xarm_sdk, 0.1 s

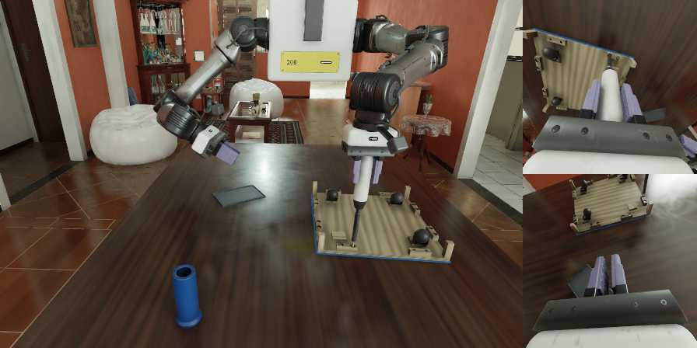R 469 -246 170, 15 85 -51, 98 -18 0, 9. L 669 52 202, 4 -1 -100, 0 -100 1, 30. Base. Camera 1295 -159 466, -92 -1 -39, -1 100 1
right.set_servo_cartesian([468.8, -246.5, 170.2, 179.8, -59.2, 79.9])
right.set_gripper_position(85)
left.set_servo_cartesian([669.5, 52.2, 202.4, 179.5, -2.1, 0.0])
left.set_gripper_position(268)
base.move(0.0, 0.0, 0.0)

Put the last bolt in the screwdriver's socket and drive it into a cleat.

right.set_servo_cartesian([468.9, -246.5, 170.3, 179.8, -59.2, 79.9])
right.set_gripper_position(88)
left.set_servo_cartesian([669.8, 52.3, 200.9, 179.5, -2.1, 0.0])
left.set_gripper_position(10)
base.move(0.0, -0.1, 0.0)
